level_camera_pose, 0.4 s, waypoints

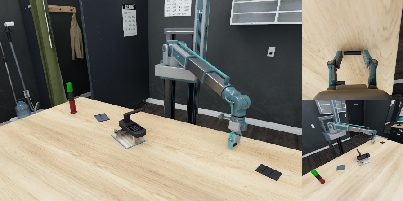R 425 596 928, 0 100 0, 75 0 66, 58. Base. Camera 1378, -1 35 93, 100 2 0
R606649482500600500575500566058 B500500500

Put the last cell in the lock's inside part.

R606649482500600500575500566043 B500501500
